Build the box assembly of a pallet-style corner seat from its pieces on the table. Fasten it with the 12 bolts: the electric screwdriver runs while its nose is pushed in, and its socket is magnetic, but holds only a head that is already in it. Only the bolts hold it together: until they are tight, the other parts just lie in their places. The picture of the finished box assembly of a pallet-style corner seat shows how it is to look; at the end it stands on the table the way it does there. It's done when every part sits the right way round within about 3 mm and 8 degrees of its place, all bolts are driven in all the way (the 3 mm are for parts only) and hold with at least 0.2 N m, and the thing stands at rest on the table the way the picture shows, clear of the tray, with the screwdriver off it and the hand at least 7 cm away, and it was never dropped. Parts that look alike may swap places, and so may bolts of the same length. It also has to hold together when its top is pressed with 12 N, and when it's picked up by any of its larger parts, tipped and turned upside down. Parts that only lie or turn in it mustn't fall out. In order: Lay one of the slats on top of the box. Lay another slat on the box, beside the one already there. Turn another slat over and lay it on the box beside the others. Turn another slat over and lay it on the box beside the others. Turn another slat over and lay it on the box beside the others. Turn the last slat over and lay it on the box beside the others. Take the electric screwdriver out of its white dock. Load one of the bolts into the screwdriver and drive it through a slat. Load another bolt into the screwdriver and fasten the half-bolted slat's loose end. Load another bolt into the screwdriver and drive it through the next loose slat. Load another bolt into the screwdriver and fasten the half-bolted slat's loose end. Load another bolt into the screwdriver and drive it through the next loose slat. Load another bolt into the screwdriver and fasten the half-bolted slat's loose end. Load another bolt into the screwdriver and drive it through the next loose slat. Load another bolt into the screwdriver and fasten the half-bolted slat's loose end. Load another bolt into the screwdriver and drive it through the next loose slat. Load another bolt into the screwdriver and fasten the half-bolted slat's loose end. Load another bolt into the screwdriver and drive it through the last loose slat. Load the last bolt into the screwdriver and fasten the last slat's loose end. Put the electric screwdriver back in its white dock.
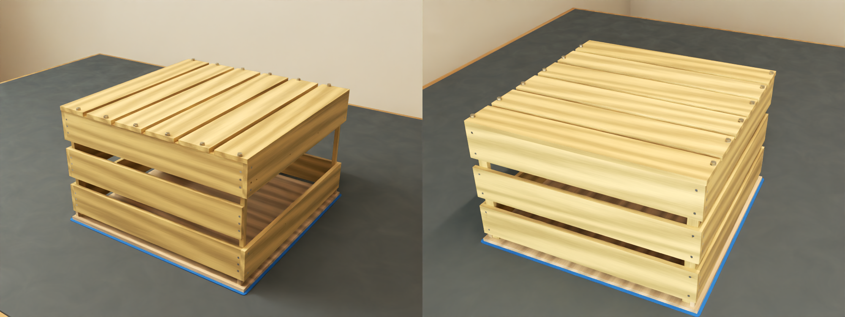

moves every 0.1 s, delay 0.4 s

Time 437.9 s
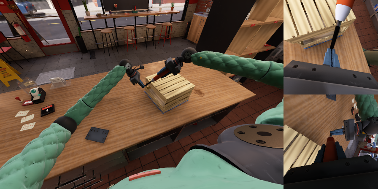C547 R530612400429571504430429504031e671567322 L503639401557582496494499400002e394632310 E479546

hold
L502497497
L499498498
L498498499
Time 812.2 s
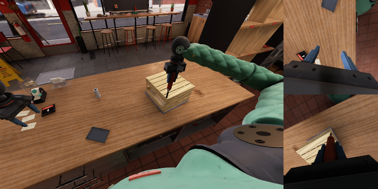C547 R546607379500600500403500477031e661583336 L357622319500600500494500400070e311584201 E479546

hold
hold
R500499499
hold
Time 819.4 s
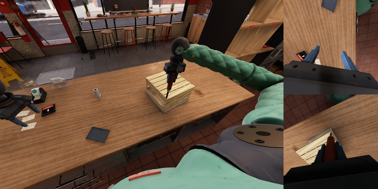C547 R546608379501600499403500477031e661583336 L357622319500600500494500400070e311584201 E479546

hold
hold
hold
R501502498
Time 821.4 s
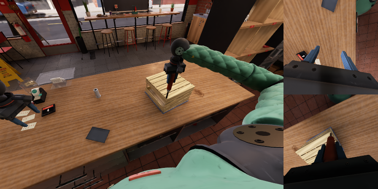C547 R546609379501600499403500477031e661583336 L357622319500600500494500400070e311584202 E479546

hold
hold
hold
hold
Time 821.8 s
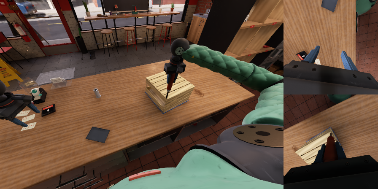C547 R546609379501600499403500477031e661583336 L357622319500600500494500400070e311584201 E479546

R501501498
hold
R501502499
hold
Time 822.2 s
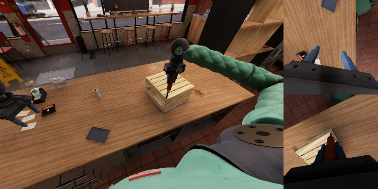C547 R546609379501600499403501477031e661583336 L357622319500600500494500400070e311584201 E479546

hold
hold
hold
hold
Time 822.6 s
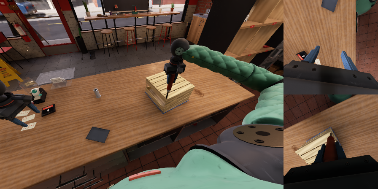C547 R546609379501600500403500477031e661583336 L357622319500600500494500400070e311584201 E479546

hold
hold
hold
hold
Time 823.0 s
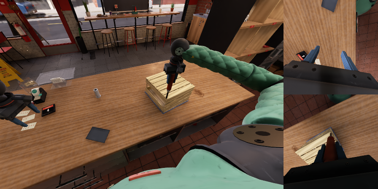C547 R546609379501600499403500477031e661583336 L357622319500600500494500400070e311584202 E479546

hold
R500500498
R500498498
hold
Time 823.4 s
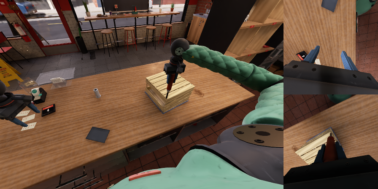C547 R546609379501600499403500477031e661583336 L357622319500600500494500400070e311584202 E479546

R501499499
hold
hold
hold
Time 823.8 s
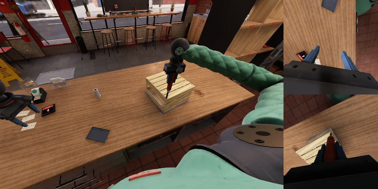C547 R546609379501600500403501477031e661583336 L357622319500600500494500400070e311584201 E479546

hold
hold
hold
hold
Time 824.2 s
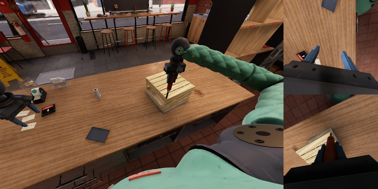C547 R546608379501600499403500477031e661583336 L357622319500600500494500400070e311584201 E479546

hold
hold
hold
hold
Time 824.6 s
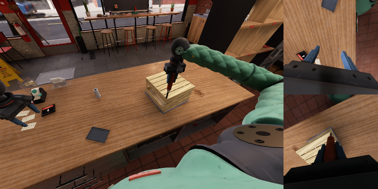C547 R546608379501600499403500477031e661583336 L357622319500600500494500400070e311584201 E479546

hold
hold
hold
hold
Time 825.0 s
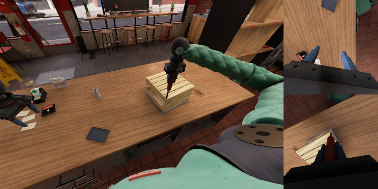C547 R546608379501600499403500477031e661583336 L357622319500600500494500400070e311584201 E479546

hold
hold
hold
hold
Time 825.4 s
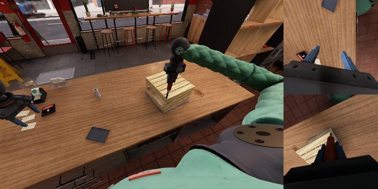C547 R546608379501600499403500477031e661583336 L357622319500600500494500400070e311584201 E479546

hold
hold
hold
hold
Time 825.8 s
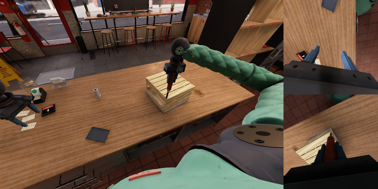C547 R546608379501600499403500477031e661583336 L357622319500600500494500400070e311584201 E479546

hold
hold
hold
hold
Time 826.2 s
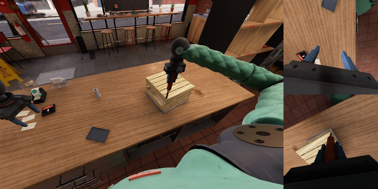C547 R546608379501600499403500477031e661583336 L357622319500600500494500400070e311584201 E479546

hold
hold
hold
hold
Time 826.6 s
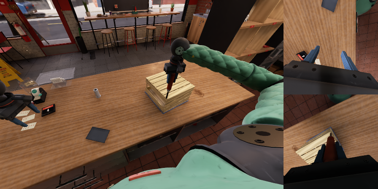C547 R546608379501600499403500477031e661583336 L357622319500600500494500400070e311584201 E479546

hold
hold
hold
hold
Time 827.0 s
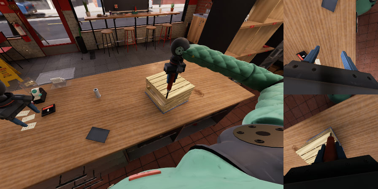C547 R546608379501600499403500477031e661583336 L357622319500600500494500400070e311584201 E479546

hold
hold
hold
hold
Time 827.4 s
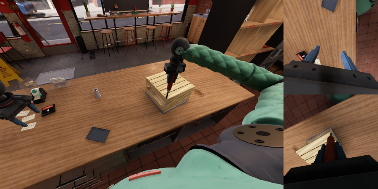C547 R546608379501600499403500477031e661583336 L357622319500600500494500400070e311584201 E479546

hold
hold
hold
hold
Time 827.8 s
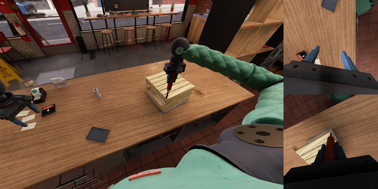C547 R546608379501600499403500477031e661583336 L357622319500600500494500400070e311584201 E479546

R500498499
R500496499
R501494498
R501491498
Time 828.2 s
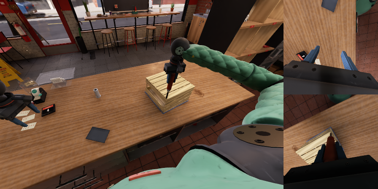C547 R546608379501600499403500477031e661583336 L357622319500600500494500400070e311584201 E479546

R501489498 L500498498
R500489499
R497491500
R492493502e488506514
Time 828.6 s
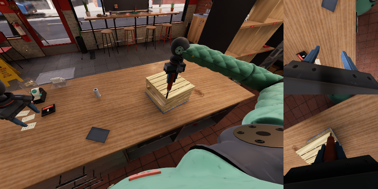C547 R546608379501600499403500477031e661583336 L357622319500600500494500400070e311584201 E479546

R483494505e482505522
R472494508500499500500e474503530
R462495510500498500500e463508537
R453497513500498501500e456509542
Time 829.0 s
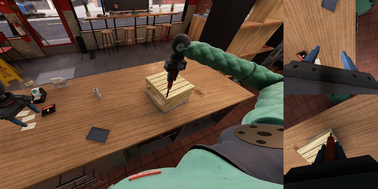C547 R546604379501600499403500477031e660583337 L357621319500600500494500400070e311584201 E479546

R448500514500497501500e454500543
R449500515501497500500e457486540
R448501515501497500500e457477538
R449503514500497501500e455483535
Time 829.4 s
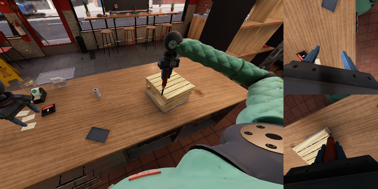C547 R535603383501600499403500476031e650584348 L356621319500600500494500400070e311584201 E479546

R449503515500496501500e451494532
R448504515501496501500e450492530
R448504515501497501500
R449506514500497500500e447501524
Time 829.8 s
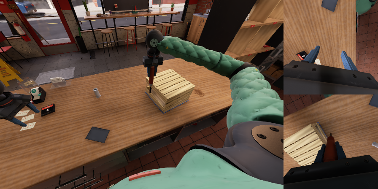C547 R513604389501600499404501472031e633579364 L357621318500600500494500400070e312583201 E479546

R449507514500496500500
R449506515501496501500
R450506515500497501500
R449507515500497501500
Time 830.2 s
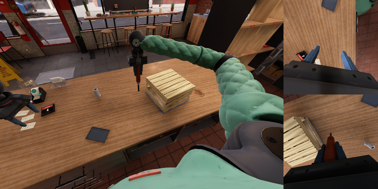C547 R491606395501600499406500467031e613574376 L357621318500600500494500400070e312583201 E479546

R450507515501497501500
R449508515501496501500
R450507515500496501500
R450508514500497501500
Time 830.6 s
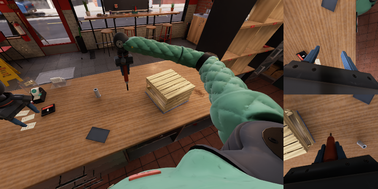C547 R468610402501600499407500462031e591577384 L357621318500600500494500400070e312583200 E479546

R450508514500497501500
R451508515500497501500
R450508516501497501500
R452508515501496500500
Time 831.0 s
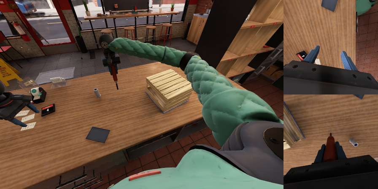C547 R446614408501600499410500457031e570578387 L357621318500600500494500400070e312583200 E479546

R451509515500496500500
R451510515500497501500
R455510513501497501500
R460509512501497501500
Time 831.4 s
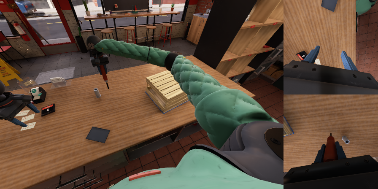C547 R424618414501600499411500453031e548577388 L358621318500600500494500400070e313583200 E479546

R467507510
R476507508500499501500
R485505505
R492504503
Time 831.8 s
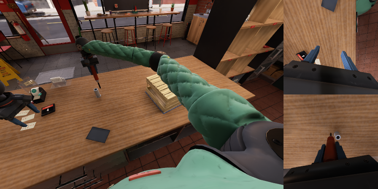C547 R403623420501600499414500449031e525576384 L358621318500600500494500400070e313583200 E479546

R497501501
hold
hold
hold
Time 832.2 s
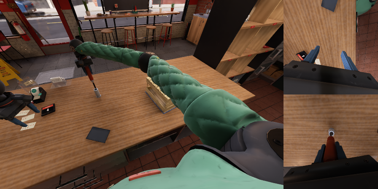C547 R391627424501600499415500447031e511575380 L358621318500600500494500400070e313583201 E479546

hold
hold
hold
hold
hold
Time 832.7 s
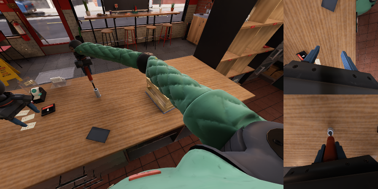C547 R390628425501600499415500447031e510575379 L358621318500600500494500400070e313583201 E479546

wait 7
R502500499
R503504499
R503511499500499500500
R504517499
R503524499
R503528499
R502529499
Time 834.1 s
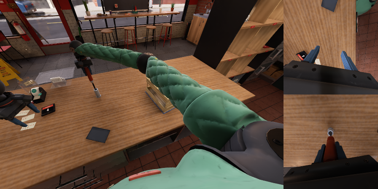C547 R390629425501600499415500447031e510576379 L358621318500600500494500400070e313583201 E479546

R502527499e485519490
R501522499
R501515498
R501508498
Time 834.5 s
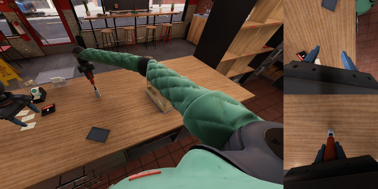C547 R391640425501600499416500446031e510581378 L358621318500600500494500400070e313583201 E479546

R502507498
R501503499
R501501499
hold
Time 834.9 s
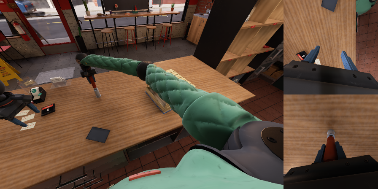C547 R391650425501600499416500446031e509587377 L358621318500600500494500400070e313583200 E479546

R502499499
hold
hold
hold
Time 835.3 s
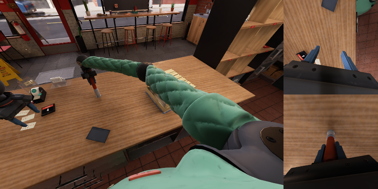C547 R391653425500600499416500446031e509588376 L358621318500600500494500400070e313583201 E479546

R502499498500500499526
hold
hold
hold
R501496499
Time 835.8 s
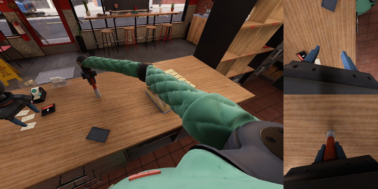C547 R391653425500600499416500446031e509588376 L358621318500600500494500400070e313583201 E479546

R501489499
R502480499
R502468499
R502461499
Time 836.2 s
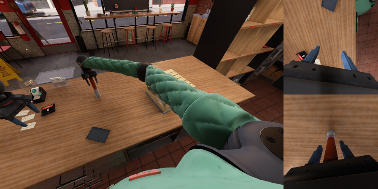C547 R391653425501600499416501446057e509588376 L358621318500600500494500400070e313583201 E479546

R502456499
R502458500
R501466500
R501478499
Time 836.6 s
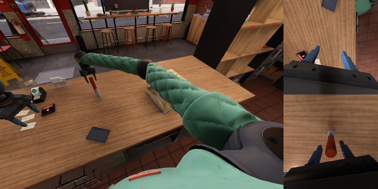C547 R391646424501600499416501446057e510584377 L358621318500600500494500400070e313583201 E479546

R502488499
hold
hold
R501499499
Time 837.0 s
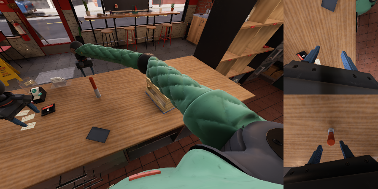C547 R391629425501600499416501446057e510576380 L358621318500600500494500400070e313583201 E479546

hold
hold
hold
hold
hold
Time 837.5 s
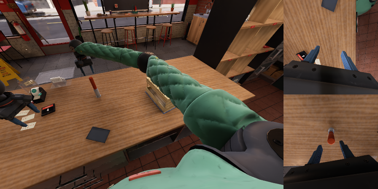C547 R391627425501600499416501446057e510575380 L358621318500600500494500400070e313583201 E479546

hold
hold
hold
hold
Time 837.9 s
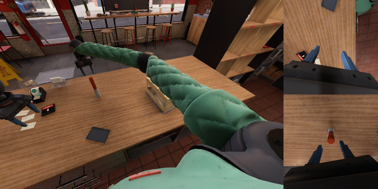C547 R391627425501600499416501446057e510575380 L358621318500600500494500400070e313583201 E479546

hold
hold
hold
hold
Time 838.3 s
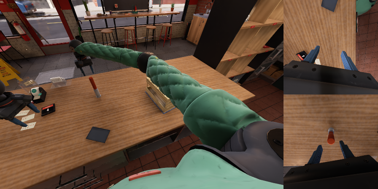C547 R391627425501600499416501446057e510575380 L358621318500600500494500400070e313583201 E479546

done
